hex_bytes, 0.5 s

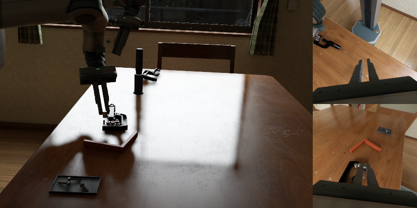R -163 426 1196, 24 71 -66, -95 5 -30, 13. L -164 302 1624, -31 92 -25, -63 0 78, 18. Base. Camera 490, 1 31 95, 100 -4 0

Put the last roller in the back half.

7C18238257F28177F0FF8800800800800800800DC4800800800
